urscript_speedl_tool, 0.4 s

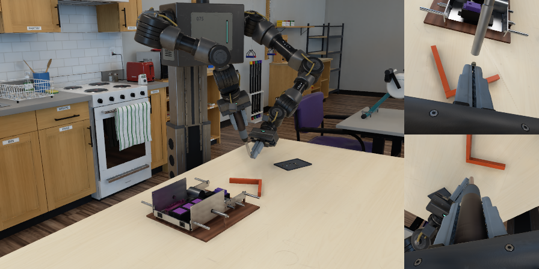R 137 334 1398, 28 90 34, -93 34 -11, 30. L 199 480 1473, -51 61 -61, -76 0 65, 2. Base. Camera 602, 0 26 97, 100 2 0

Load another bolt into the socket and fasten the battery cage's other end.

speedl(in_tool([0.073, 0.092, -0.092, -0.12, 0.09, 0.01]), a=5) # right
rq_move(255) # right
speedl(in_tool([-0.126, 0.005, -0.119, -0.06, -0.51, 0.49]), a=5) # left
rq_move(226) # left
set_base([0.000, 0.000, 0.000])
